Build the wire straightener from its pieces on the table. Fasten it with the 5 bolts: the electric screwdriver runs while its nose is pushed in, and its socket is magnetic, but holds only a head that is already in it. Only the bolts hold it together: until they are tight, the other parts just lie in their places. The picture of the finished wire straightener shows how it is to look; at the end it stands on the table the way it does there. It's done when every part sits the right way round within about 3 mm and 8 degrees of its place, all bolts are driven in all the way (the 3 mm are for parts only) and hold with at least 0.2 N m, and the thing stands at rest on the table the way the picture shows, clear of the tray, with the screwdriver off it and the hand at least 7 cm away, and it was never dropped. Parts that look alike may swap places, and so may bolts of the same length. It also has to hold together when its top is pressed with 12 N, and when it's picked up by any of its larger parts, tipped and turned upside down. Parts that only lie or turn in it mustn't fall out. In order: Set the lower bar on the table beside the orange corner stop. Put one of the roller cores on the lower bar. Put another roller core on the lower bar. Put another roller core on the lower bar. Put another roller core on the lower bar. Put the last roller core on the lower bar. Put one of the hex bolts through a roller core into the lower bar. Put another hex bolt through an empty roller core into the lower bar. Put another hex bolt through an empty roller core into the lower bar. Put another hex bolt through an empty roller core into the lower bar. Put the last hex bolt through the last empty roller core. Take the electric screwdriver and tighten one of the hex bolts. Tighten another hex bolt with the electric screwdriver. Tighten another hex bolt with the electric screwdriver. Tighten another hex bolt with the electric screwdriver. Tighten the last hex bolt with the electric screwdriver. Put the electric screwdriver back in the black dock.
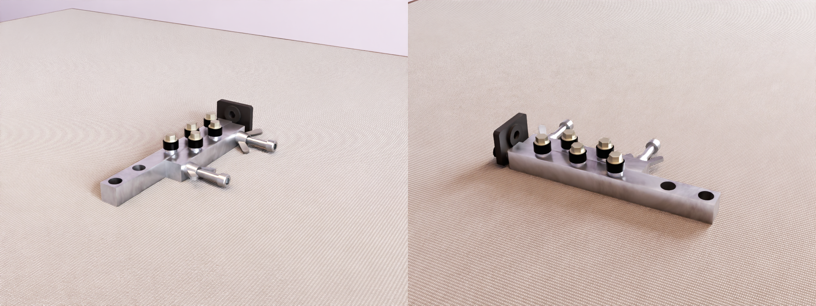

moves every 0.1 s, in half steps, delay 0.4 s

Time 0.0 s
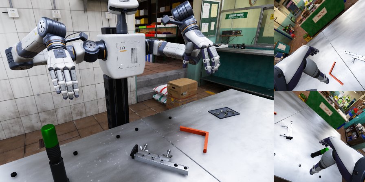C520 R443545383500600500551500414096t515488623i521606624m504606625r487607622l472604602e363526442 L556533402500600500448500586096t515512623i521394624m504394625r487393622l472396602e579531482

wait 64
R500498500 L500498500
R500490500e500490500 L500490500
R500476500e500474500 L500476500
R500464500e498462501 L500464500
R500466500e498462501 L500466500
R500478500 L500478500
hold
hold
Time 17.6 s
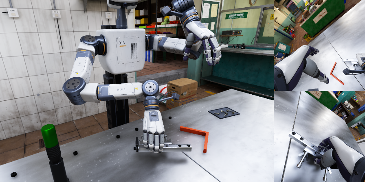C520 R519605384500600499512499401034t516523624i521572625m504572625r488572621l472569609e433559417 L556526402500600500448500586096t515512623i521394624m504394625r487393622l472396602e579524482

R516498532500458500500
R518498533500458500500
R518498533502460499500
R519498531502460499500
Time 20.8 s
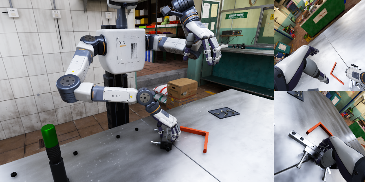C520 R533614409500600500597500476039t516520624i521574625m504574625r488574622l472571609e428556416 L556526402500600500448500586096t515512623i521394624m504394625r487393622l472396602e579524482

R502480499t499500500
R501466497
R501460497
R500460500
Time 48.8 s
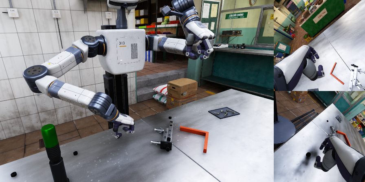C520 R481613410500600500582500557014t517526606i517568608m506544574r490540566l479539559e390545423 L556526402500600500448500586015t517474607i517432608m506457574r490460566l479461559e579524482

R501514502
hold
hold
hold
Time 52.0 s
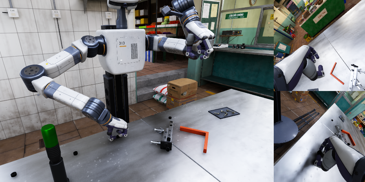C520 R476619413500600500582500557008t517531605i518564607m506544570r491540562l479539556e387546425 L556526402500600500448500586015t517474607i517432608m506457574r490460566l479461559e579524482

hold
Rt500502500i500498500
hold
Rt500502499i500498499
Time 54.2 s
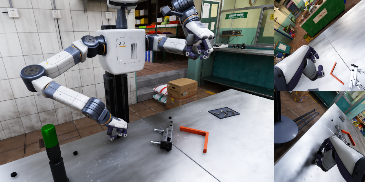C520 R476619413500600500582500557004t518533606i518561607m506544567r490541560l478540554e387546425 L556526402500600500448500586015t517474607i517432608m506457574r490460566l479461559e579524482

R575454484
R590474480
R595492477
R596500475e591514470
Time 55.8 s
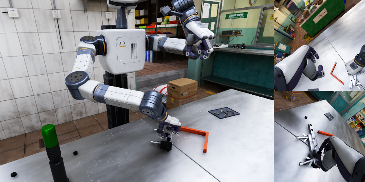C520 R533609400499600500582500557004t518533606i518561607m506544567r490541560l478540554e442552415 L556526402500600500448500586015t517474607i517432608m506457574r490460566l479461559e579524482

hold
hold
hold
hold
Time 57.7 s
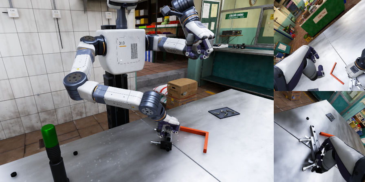C520 R531611404500600500582500557004t518533606i518561608m506544567r490541560l478540554e437553414 L556526402500600500448500586015t517474607i517432608m506457574r490460566l479461559e579524482

R501504502
R499504503
Ri500498499
Rt500501500i500499500
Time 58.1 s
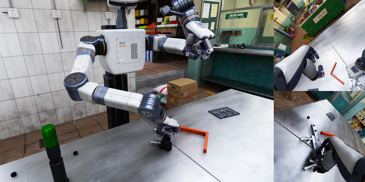C520 R530613404500600500582500557004t518533606i519561608m506544567r490541560l478540554e437554415 L556526402500600500448500586015t517474607i517432608m506457574r490460566l479461559e579524482

Rt500498500i500502500
Rt500496501i500504500
Rt500495500i500505500
Rt500497500
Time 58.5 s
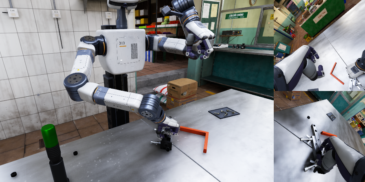C520 R530613405500600500582500557004t517533606i518561608m506544567r490541560l478540554e437554415 L556526402500600500448500586015t517474607i517432608m506457574r490460566l479461559e579524482

hold
Ri499503501
hold
Ri499503501
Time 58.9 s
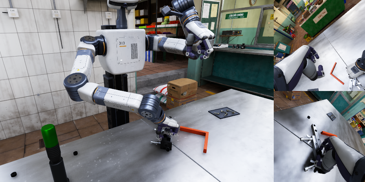C520 R530614404500600500582500557011t517528606i519564607m506544567r490541560l478540554e437554415 L556526402500600500448500586015t517474607i517432608m506457574r490460566l479461559e579524482

Ri499504501
hold
hold
Ri500504502
hold
Ri500505502
hold
Ri499505502
hold
hold
Ri499505502
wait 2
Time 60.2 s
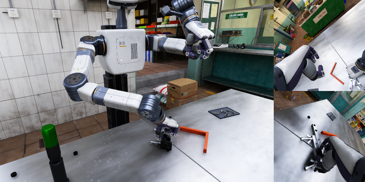C520 R530614404500600500582500557011t518528606i518565607m506544567r490541560l478540554e436554415 L556526402500600500448500586015t517474607i517432608m506457574r490460566l479461559e579524482

hold
Ri499505502
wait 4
Ri500506502
hold
hold
hold
Ri499505502
hold
hold
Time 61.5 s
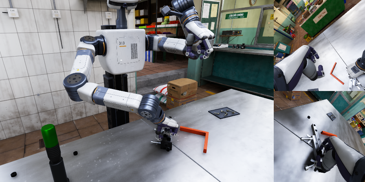C520 R530613404500600500582500557012t518528606i518567608m506544567r490541560l478540554e436554415 L556526402500600500448500586015t517474607i517432608m506457574r490460566l479461559e579524482

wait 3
R503492501500502500500
R501470502i499504502
R489454497500510500500m500500501r500500501l500500501
R467456491500530500500i500497499m500500504r500499503l500499502
R446468482500546500500t500499500i500496498m500500505r500499505l500498503
R428478478500552500500m500500505l500499504e400474500
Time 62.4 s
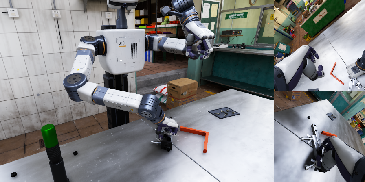C520 R530612404500600500583500556014t518528606i518570609m506544567r490541559l478540554e436553414 L556526402500600500448500586015t517474607i517432608m506457574r490460566l479461560e579524482

R416484476500554500500r500500503
R408490471500556500500
R406496470502556499500t500499500m500500501
R404498471502554499500
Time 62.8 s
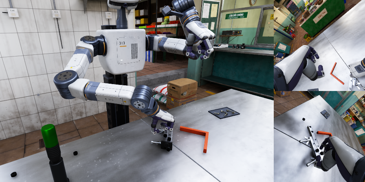C520 R522604402500600500594500535013t517528606i517568608m506544572r490540563l478539557e420548413 L556526402500600500448500586015t517474607i517432608m506457574r490460566l479461560e579524482

R400502473501554502500r500500501
R399502471501552502500
R398502469500552500500
R399504471500550500500
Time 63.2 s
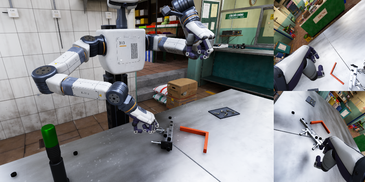C520 R502602396500600500600500495013t517527606i517567608m506543574r490540565l478539559e397543419 L556526402500600500448500586015t517474607i517432608m506457574r490460566l479461560e579524482

R397508475500550500500
R399510474500548500500
R401512470501546502500
R402512467501544502500
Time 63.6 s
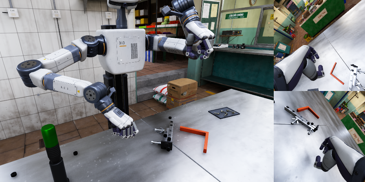C520 R481602389500600500590500457014t517526606i517567608m506543574r490540566l478539559e380538427 L556526402500600500448500586015t517474607i517432608m506457574r490460566l479461560e579524482

R400512468500542500500
R398512469500538500500
R399512471500536500500
R408514471500530500500
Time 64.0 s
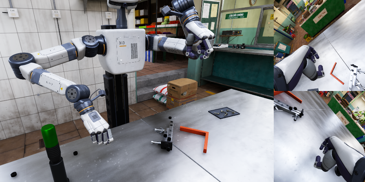C520 R459604383500600500570500429014t517526606i517567608m506543574r490540566l478539559e369531436 L556526402500600500448500586015t517474607i517432608m506457574r490460566l479461560e579524482

R422514475501522502500
R442512482
R462508489
hold
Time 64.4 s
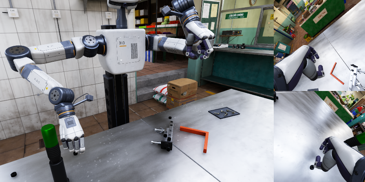C520 R438607377500600500548500412014t517526606i517567608m506543574r490540566l478539559e363524442 L556526402500600500448500586015t517474607i517432608m506457574r490460566l479461560e579524482

hold
hold
R500500500
hold
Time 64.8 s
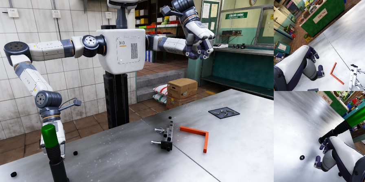C520 R427609374500600500542500409014t517526606i517567608m506543574r490540566l478539559e362522444 L556526402500600500448500586015t517474607i517432608m506457574r490460566l479461560e579524482

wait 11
R501500502
R510502518
R521504534
R527508545
R528514546
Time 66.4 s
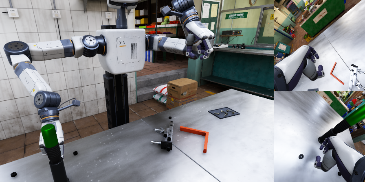C520 R427609374500600500542500409014t517526606i517567608m506543574r490540566l478539559e362522444 L556526402500600500448500586015t517474607i517432608m506457574r490460566l479461560e579524482

R524526539
R517534527
R510532515
R506528506
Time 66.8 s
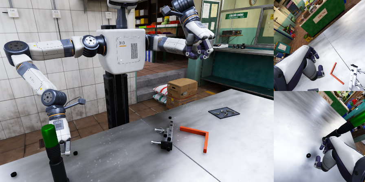C520 R432611382500600500542500409014t517526606i517567608m506543574r490540566l478539559e361521444 L556526402500600500448500586015t517474607i517432608m506457574r490460566l479461560e579524482

R501518502
hold
hold
hold
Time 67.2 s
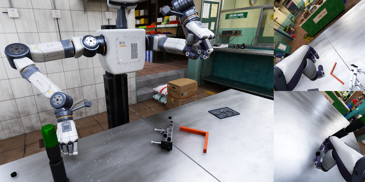C520 R434617386500600500542500409014t517526606i517567608m506543574r490540566l478539559e363525443 L556526402500600500448500586015t517474607i517432608m506457574r490460566l479461560e579524482

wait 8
R498502501
R498504501
R497506499
R500506500
R500506500
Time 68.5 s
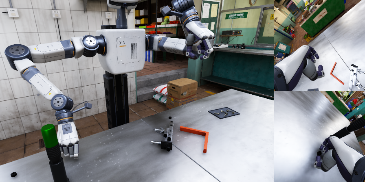C520 R434618386500600500542500409014t517526606i517567608m506543574r490540566l478539559e363525443 L556526402500600500448500586015t517474607i517432608m506457574r490460566l479461560e579524482

R500500500i500501500
hold
Ri500501501
hold
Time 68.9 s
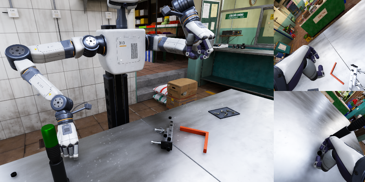C520 R434619386500600500542500409014t517526606i517567607m506543574r490540566l478539559e363526442 L556526402500600500448500586015t517474607i517432608m506457574r490460566l479461560e579524482

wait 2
Rt500502500i500498500
R501502502t500501500
Rt500503499i500497499m500500497r500500497l501500498
Ri500497499
Rt500503499m500500497r500500497l501500497
Rt500502500m500500497r500500497
Ri500499500m500500497r500500497l500501498
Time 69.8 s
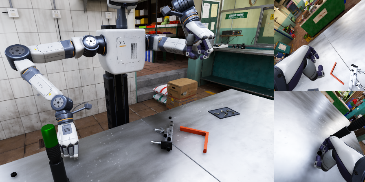C520 R434619386500600500542500409012t517528606i517565607m506543573r490540566l479539559e363526442 L556526402500600500448500586015t517474607i517432608m506457574r490460566l479461560e579524482

Rt500501500i500499500m500500497r500501498
Rt500501500i500498500r500501498l500501499
Rt500502500l500501499
Ri500498500r500501499
